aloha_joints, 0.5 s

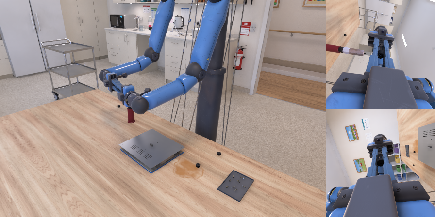R joints 2 12 68 90 -92 -10, 499 -7 298, -1 100 0, -1 0 -100, 18. L joints 3 12 68 90 -93 -10, 499 17 298, 0 -100 0, 0 0 100, 17. Torso joints 832. Base. Camera 844 1015 694, -46 -77 -44, -86 51 0
[0.059, 0.209, 1.189, 1.562, -1.622, -0.174, 0.18, 0.037, 0.217, 1.180, 1.566, -1.614, -0.170, 0.19, 0.832, 0.000, 0.000, 0.000]

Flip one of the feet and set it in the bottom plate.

[0.059, 0.209, 1.189, 1.562, -1.623, -0.174, 0.00, 0.043, 0.217, 1.183, 1.564, -1.619, -0.168, 0.34, 0.832, 0.000, 0.000, 0.000]
